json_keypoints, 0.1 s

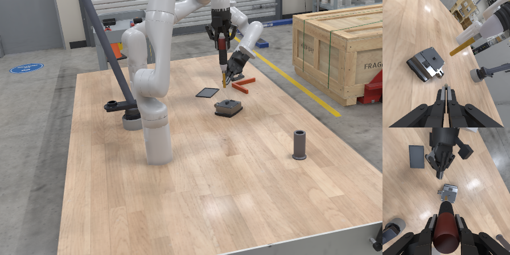R 397 7 294, 0 0 -100, 82 -57 0, 33. L 430 101 106, -63 -59 -50, -70 16 69, 2. Camera -45 -1741 753, 14 90 -41, 98 -20 -9
{"right": {"points": [396.7, 7.0, 413.9, 374.5, 21.7, 293.9, 418.6, -8.5, 293.9]}, "left": {"points": [506.1, 172.1, 165.7, 422.7, 102.7, 113.3, 438.0, 99.2, 98.1]}}

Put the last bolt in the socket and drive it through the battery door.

{"right": {"points": [408.5, 14.2, 413.9, 388.8, 23.6, 293.9, 428.1, 4.0, 293.9]}, "left": {"points": [514.9, 166.6, 153.2, 428.6, 96.2, 107.4, 443.2, 88.4, 96.2]}}
